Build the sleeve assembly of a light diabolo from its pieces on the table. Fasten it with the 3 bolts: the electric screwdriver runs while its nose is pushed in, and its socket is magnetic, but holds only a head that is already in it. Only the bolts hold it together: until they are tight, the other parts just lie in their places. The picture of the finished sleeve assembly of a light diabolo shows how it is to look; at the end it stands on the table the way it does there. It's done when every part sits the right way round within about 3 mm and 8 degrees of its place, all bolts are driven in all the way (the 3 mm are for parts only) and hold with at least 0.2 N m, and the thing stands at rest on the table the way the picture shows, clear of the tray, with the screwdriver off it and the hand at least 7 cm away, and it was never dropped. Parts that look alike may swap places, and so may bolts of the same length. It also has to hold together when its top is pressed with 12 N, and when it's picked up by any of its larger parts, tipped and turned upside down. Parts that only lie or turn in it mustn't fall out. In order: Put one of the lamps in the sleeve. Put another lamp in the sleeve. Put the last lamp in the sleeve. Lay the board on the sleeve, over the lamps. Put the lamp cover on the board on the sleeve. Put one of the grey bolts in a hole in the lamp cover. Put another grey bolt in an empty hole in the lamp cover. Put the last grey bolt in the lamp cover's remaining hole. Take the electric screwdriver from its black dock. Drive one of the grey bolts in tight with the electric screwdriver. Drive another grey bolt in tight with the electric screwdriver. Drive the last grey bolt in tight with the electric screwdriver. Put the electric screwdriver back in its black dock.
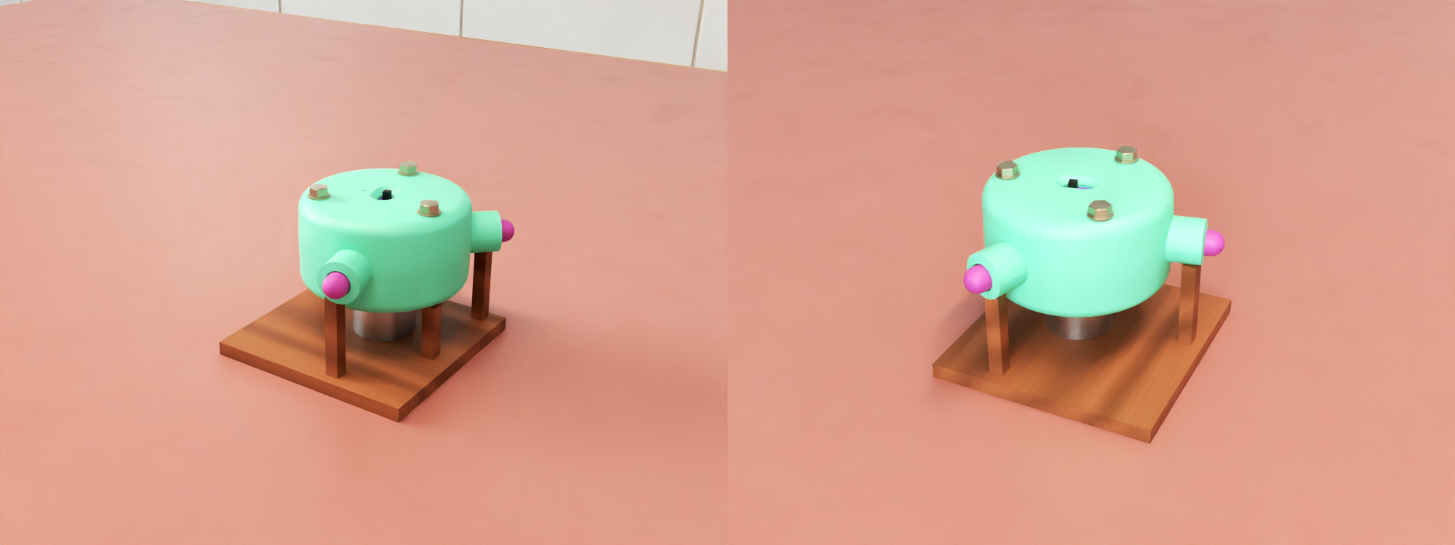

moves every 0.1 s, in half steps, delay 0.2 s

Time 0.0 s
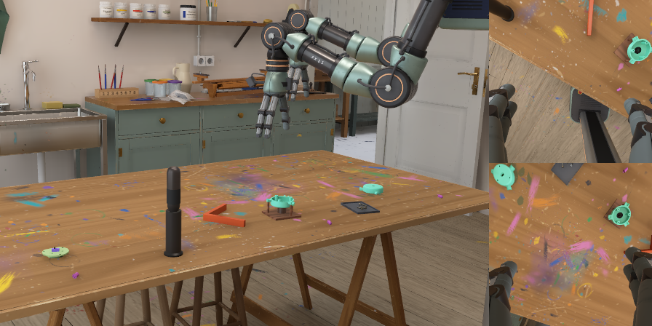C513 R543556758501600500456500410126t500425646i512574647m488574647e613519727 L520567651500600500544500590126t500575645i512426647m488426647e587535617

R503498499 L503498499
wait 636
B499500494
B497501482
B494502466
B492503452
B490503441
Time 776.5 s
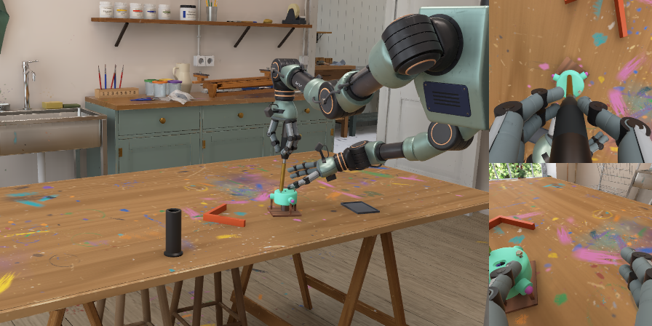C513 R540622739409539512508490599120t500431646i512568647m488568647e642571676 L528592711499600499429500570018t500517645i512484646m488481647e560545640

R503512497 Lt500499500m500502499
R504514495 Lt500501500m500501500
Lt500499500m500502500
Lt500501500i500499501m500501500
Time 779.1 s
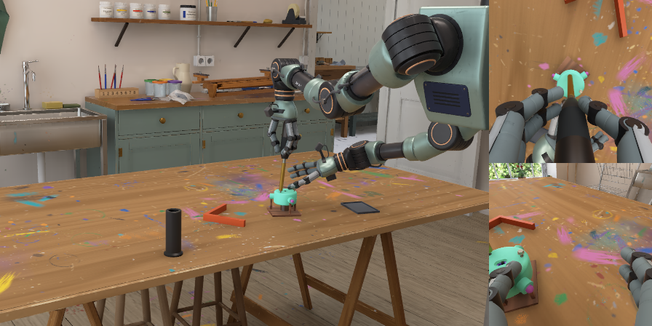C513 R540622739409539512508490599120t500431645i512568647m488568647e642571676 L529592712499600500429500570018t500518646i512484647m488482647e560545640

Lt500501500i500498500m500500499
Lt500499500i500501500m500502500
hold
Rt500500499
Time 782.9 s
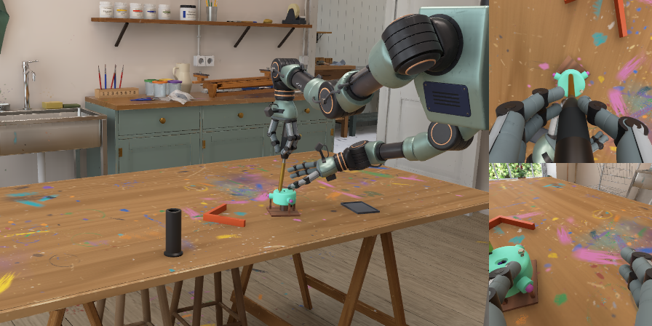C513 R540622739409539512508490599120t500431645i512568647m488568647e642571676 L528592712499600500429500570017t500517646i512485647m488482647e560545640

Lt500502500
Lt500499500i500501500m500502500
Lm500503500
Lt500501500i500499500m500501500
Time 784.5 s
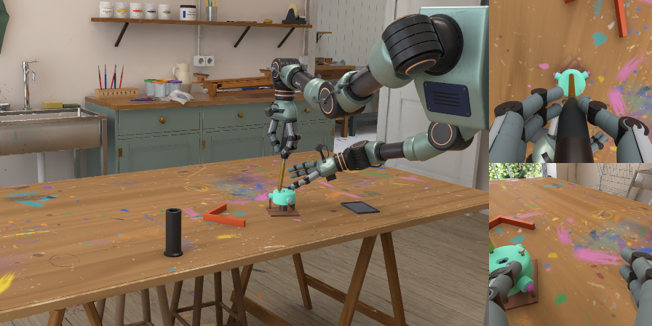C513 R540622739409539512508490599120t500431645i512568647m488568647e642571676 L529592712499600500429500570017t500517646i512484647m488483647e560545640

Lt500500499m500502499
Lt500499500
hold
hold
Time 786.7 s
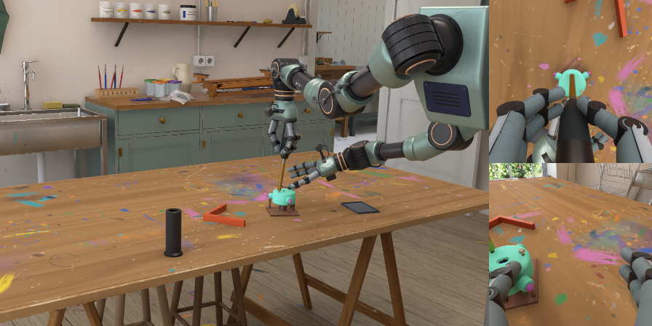C513 R540622739409540512508490599120t500431645i512568647m488568647e642571676 L529592712499600500429500570015t500517645i512485647m488484647e560545640

L501500498i500499500
hold
hold
hold
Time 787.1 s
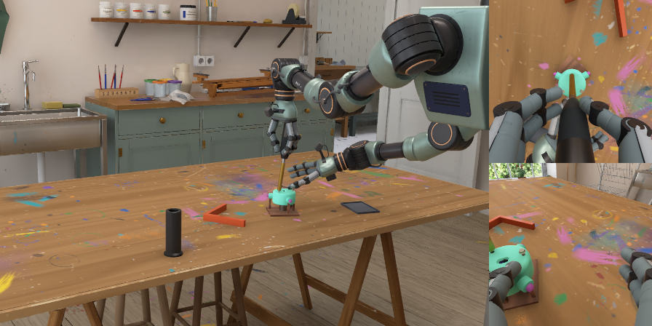C513 R540622739409540512508490599120t500431645i512568647m488568647e642572676 L529592712499600500429500570020t500519645i512482647m488482647e561545640

hold
Rt500501501
hold
Lt500501501
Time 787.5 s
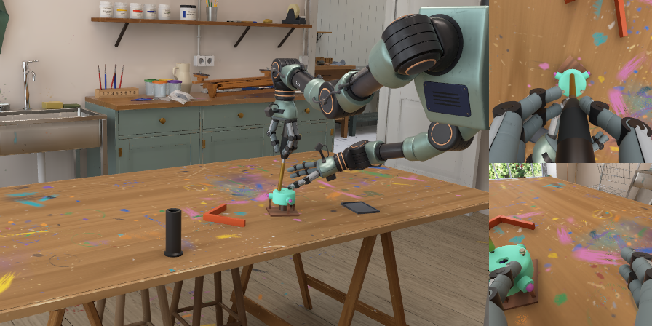C513 R540622739409540512508490599120t500431645i512568647m488568647e642572676 L529592712499600500429500570021t500519645i512482647m488482647e561545640

hold
hold
Lt500499500
Lt500499499
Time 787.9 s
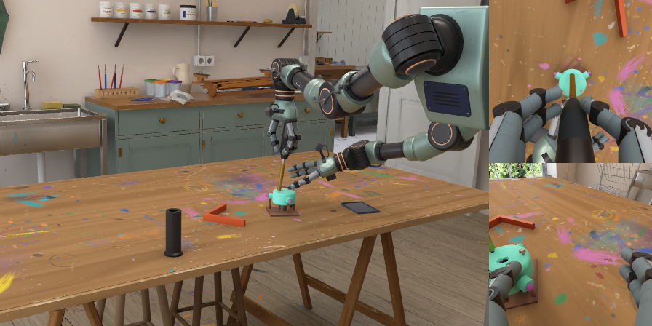C513 R540622739409540512508490599120t500431646i512568647m488568647e642572676 L529592712499600500429500570022t500521646i512482647m488482647e561545640

Lt500499499
hold
hold
hold
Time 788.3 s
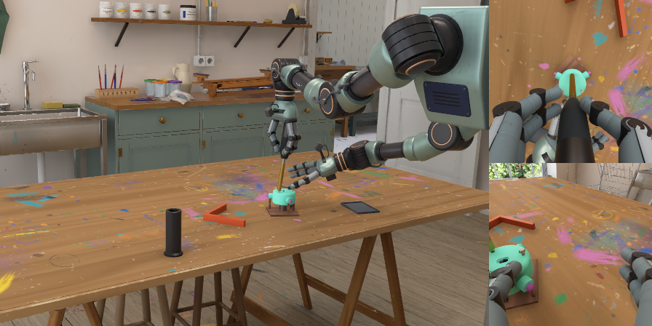C513 R540622739409540512508490599120t500431646i512568647m488568647e642572676 L529592712499600500429500570021t500520646i512482647m488482647e561545640

Lt500499500
hold
Rt500500499
hold
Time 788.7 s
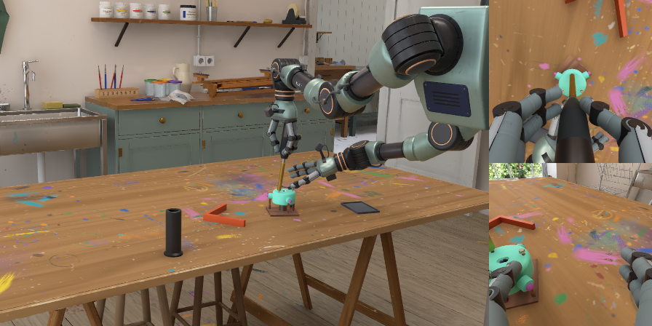C513 R540622739409539512508490599120t500431646i512568647m488568647e643572676 L529592712499600500429500570021t500520645i512482647m488482647e561545640

hold
hold
hold
Rt500500501
hold
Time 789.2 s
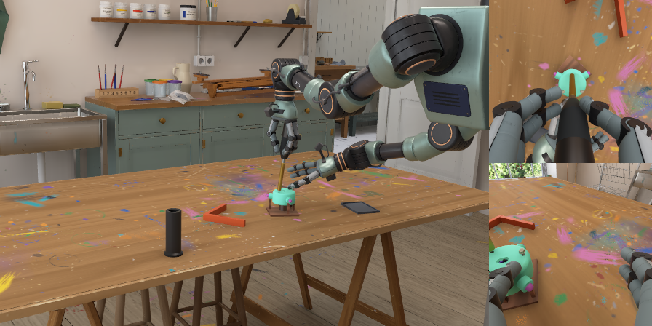C513 R540622739409540512508490599120t500431645i512568647m488568647e642572676 L529592712499600500429500570021t500520646i512482647m488482647e561545640

R504516495
hold
R504514495
hold
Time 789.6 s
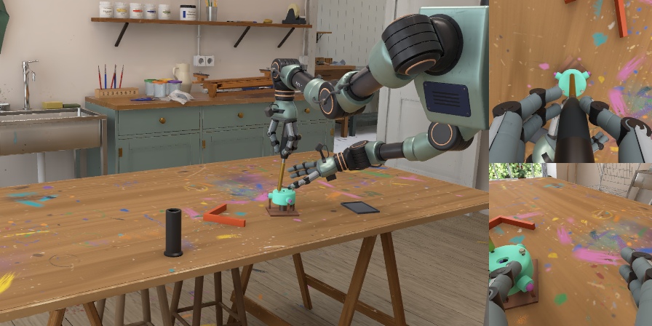C513 R540622739409539512508490599120t500431645i512568647m488568647e643572676 L529592712499600499429500570021t500520646i512482647m488481647e561546640

hold
hold
hold
R504516495
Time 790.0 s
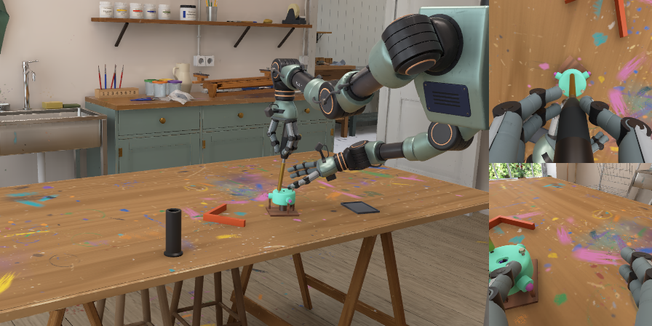C513 R540622739409540512508490599120t500431645i512568647m488568647e642571676 L529592712499600500429500570021t500520646i512482647m488481647e561546640

hold
hold
hold
hold
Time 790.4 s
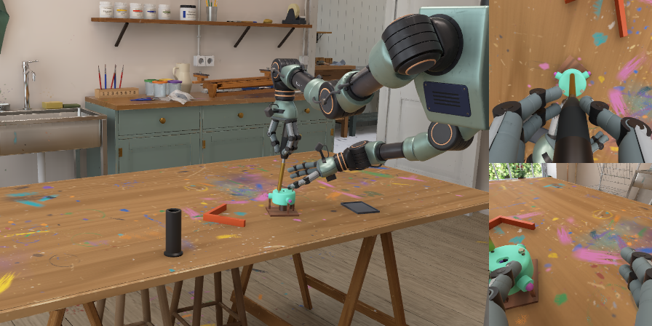C513 R540622739409539512508490599120t500431646i512568647m488568647e642571676 L529592712499600500429500570021t500520646i512482647m488481647e561545640

hold
hold
hold
hold
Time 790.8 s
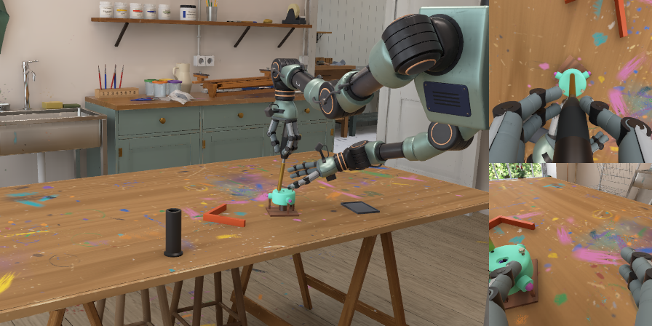C513 R540622739409539512508490599120t500431645i512568647m488568647e642571677 L529592712499600500429500570021t500520646i512482647m488481647e561545640

Lm500501499
hold
Rt500501500
hold
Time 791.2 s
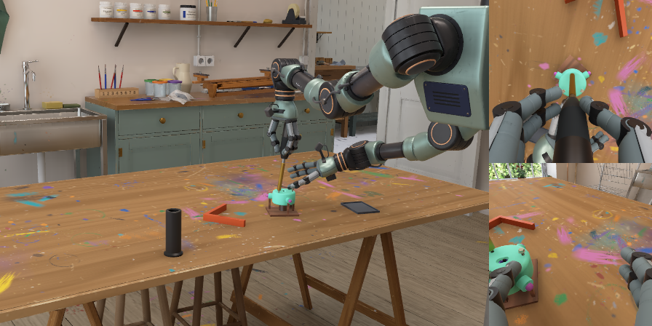C513 R540622739409539512508490599120t500431646i512568647m488568647e642571677 L529592712499600500429500570021t500520646i512482647m488481647e561545640

hold
hold
Lm500501500
hold
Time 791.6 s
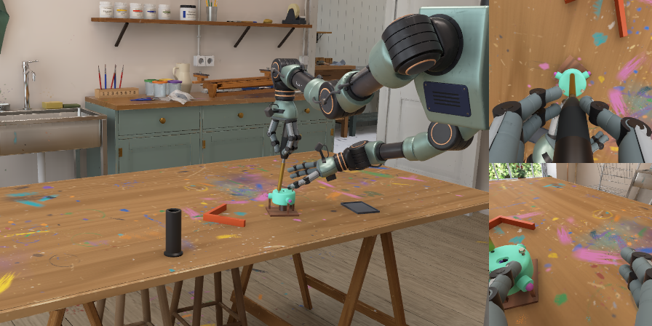C513 R540622739409539512508490599120t500431645i512568647m488568647e642571677 L529592712499600500429500570021t500520646i512482647m488481646e561545640

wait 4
Lt500499499m500502500
hold
hold
hold
Lm500501499
hold
hold
Rt500500501
hold
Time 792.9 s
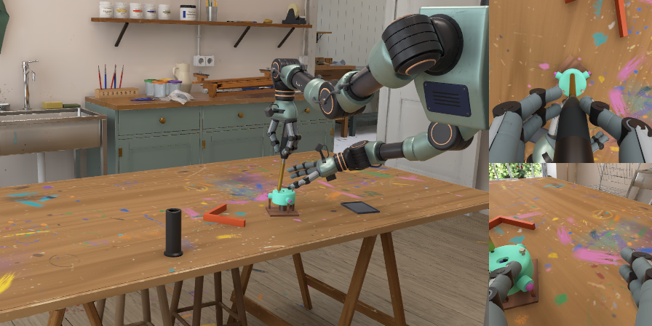C513 R540622739409539512508490599120t500431645i512568647m488568647e642571676 L529592712499600500429500570021t500520645i512482647m488482647e561545640

Lm500501500
R504514495 Lt500500501
hold
hold
